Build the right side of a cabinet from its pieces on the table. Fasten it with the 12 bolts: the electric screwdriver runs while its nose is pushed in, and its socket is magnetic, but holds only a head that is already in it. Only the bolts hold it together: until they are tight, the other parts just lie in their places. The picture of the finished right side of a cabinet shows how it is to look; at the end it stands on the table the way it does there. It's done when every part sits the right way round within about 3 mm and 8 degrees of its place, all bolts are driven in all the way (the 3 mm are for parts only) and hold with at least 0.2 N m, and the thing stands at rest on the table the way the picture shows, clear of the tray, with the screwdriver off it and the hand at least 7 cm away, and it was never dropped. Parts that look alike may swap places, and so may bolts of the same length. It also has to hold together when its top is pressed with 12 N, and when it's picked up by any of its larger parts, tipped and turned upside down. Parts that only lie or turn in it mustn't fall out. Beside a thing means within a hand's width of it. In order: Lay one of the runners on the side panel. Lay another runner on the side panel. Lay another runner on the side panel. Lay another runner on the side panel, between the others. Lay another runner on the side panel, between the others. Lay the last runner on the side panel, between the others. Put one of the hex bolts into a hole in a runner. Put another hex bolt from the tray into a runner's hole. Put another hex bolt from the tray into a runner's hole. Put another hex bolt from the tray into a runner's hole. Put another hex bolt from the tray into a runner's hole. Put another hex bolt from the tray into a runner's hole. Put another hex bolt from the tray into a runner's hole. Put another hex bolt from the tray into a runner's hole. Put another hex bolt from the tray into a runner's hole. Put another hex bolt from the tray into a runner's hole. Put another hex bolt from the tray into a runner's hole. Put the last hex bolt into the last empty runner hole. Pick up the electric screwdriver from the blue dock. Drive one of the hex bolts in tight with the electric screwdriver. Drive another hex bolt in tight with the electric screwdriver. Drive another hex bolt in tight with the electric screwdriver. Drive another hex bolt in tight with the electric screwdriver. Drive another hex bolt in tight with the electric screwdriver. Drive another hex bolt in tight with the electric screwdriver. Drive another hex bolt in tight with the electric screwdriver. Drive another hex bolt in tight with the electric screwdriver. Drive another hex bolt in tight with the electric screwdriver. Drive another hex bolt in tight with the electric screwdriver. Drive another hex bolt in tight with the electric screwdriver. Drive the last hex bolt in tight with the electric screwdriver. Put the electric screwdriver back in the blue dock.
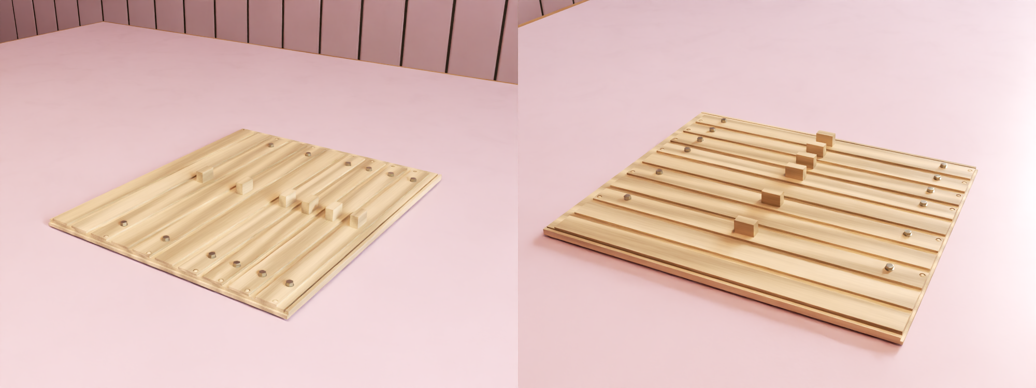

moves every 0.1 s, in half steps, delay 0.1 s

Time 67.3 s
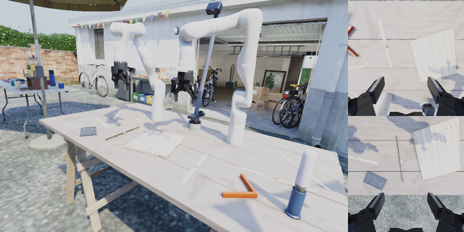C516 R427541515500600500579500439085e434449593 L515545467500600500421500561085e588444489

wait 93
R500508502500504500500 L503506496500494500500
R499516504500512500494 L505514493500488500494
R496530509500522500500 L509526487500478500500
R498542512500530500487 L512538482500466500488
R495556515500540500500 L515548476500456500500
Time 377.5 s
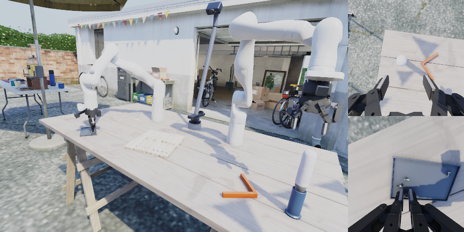C516 R376611524496600508450491586010e391488583 L610544383484594470413501550071e574456467

R500508500
hold
R500502500500500500490
hold
hold
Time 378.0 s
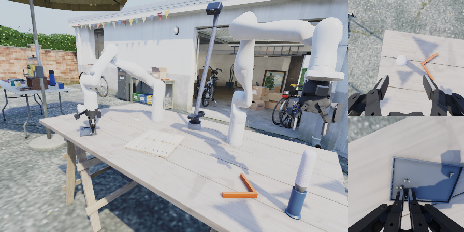C516 R376612524495600508450491586006e390489582 L610544383484594470413501550071e574456467

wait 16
R500502502
R500496502
R502490500
R509480498500502502500
R517474497497504504500
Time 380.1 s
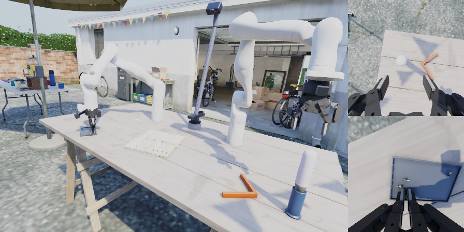C516 R377611524495600508450491586006e390488582 L610544383484594470413501550071e574456467

R533476496495508507500
R547480497494510511500
R557488499493510513500
R557490501493512513500
R559494501493514513500
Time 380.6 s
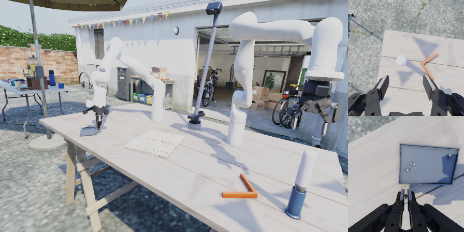C516 R387606524487599503458491591006e398478582 L610544383484594470413501550071e574456467

R561494499493512515500e565454470
R559496499493512513500
R555496498493510513500
R553498500496510511500
R553496498495510513500
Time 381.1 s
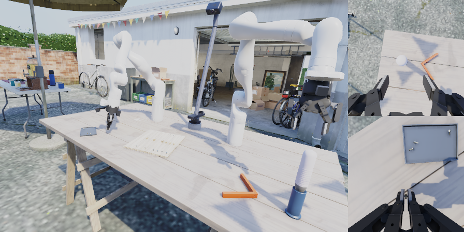C516 R403605524476597499470493595006e414467575 L610544383484594470413501550071e574456467

R551496498495512513500
R551496498495512513500
R551496500495510513500
R553496500497510514500
R559498501497512514500e585490451
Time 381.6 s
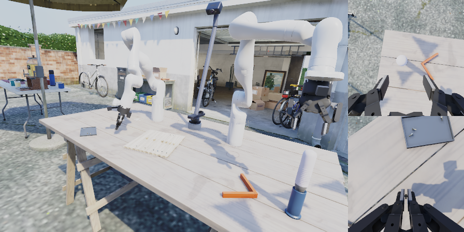C516 R416604524464593497480495598006e430462566 L610544383484594470413501550071e574456467

R563498500497514516500
R567496499497514518500
R571496499498514520500
R579498501498516520500
R586498500498518522500
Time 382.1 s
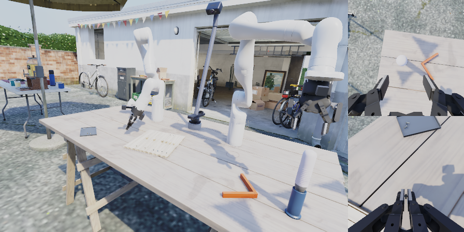C516 R434603525450587500494497600006e451462554 L610544383484594470413501550071e574456467

R594496500499518524500
R602496501501520527500
R606496500503522527500
R608498500503522527500
R608498500505522527500
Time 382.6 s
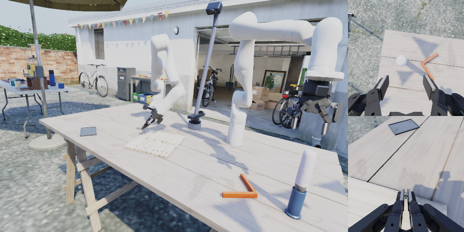C516 R460601525433573509512499599006e478472540 L610544383484594470413501550071e574456467

R607496502507522528500
R609496503507522528500
R610500501507520528500
R602504499509520526500
R589508501510520524500
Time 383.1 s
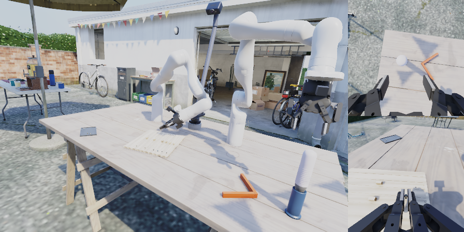C516 R489599526420554525531501595006e508492531 L610544383484594470413501550071e574456467

R569514501507516518500
R549522501506510513500
R525522499505506507500
R508520500
R498512498
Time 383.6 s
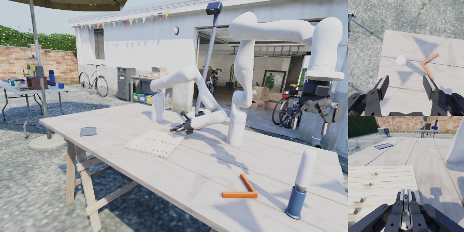C516 R504603527417542536540501592006e524514529 L610544383484594470413501550071e574456467

hold
hold
hold
hold
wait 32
R496500501
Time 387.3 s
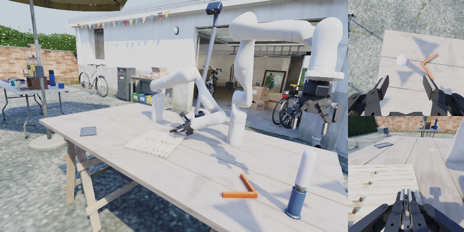C516 R503604527417542536540501592006e524515529 L610544383484594470413501550071e574456467

R489500504
R476500510
R462500517
R455502520
R457506520
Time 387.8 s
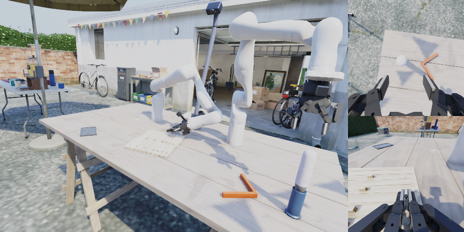C516 R497604529417542536540501592006e521512528 L610544383484594470413501550071e574456467

R467510514
R480512508
R491512504
R498512502
R500508500
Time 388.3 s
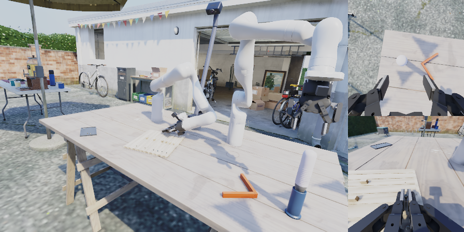C516 R491607532417543536540501592006e517510527 L610544383484594470413501550071e574456467

R500502500
R498500502
R498500502
R498500500
R498502500
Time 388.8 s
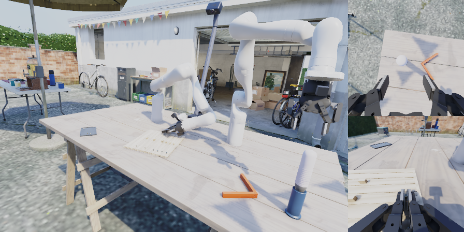C516 R490608532417542536540501592006e517511527 L610544383484594470413501550071e574456467

R498502498
hold
R502500498
hold
R504500501
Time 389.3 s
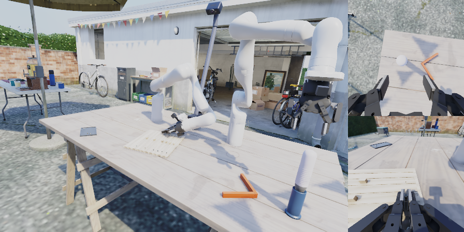C516 R490608532417543536540501592006e517511526 L610544383484594470413501550071e574456467

R502500502
hold
hold
R498500500
hold
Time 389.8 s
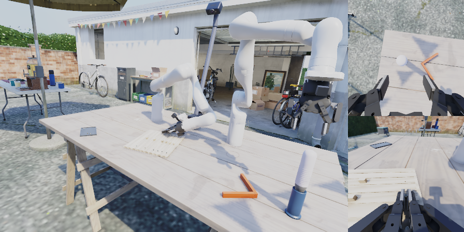C516 R491608532417542536540501592006e517511527 L610544383484594470413501550071e574456467

hold
hold
hold
hold
hold
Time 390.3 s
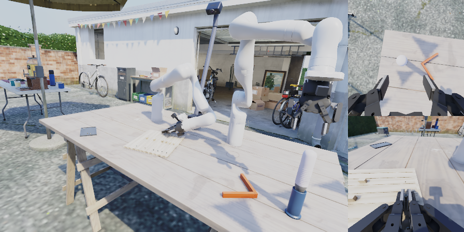C516 R490608532417542536540501592006e517511527 L610544383484594470413501550071e574456467

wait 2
R502502498
hold
R502504500
R500504502
hold
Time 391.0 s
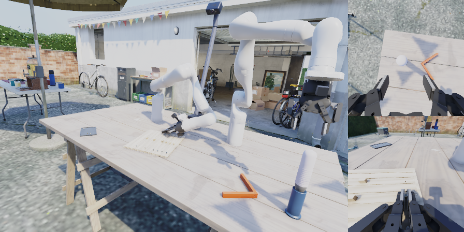C516 R491608532417542536540501592006e517511526 L610544383484594470413501550071e574456467

hold
R498506500
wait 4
R498504500
R500500500
R500498502
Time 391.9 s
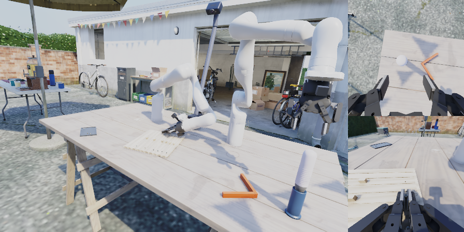C516 R491608532417542536540501592006e517511526 L610544383484594470413501550071e574456467

hold
R498498502
hold
R498500500
R498502498
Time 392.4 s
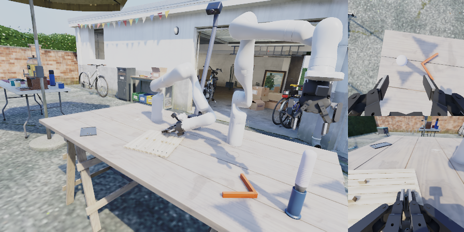C516 R490608532417543536540501592006e517510527 L610544383484594470413501550071e574456467

hold
R500502498
hold
R502500498
hold
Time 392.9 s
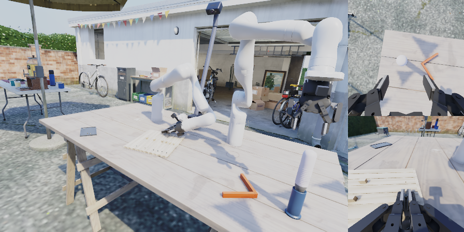C516 R490608532417542536540501592006e517511526 L610544383484594470413501550071e574456467

R504500501
hold
R502500502
R499500504
hold
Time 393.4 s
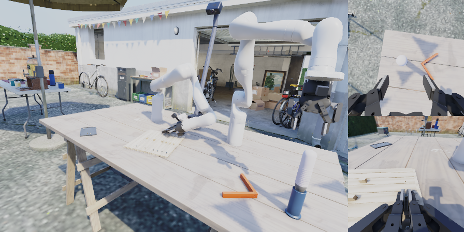C516 R491608532417542536540501592006e517511527 L610544383484594470413501550071e574456467

hold
R498500500
hold
R498502498
hold
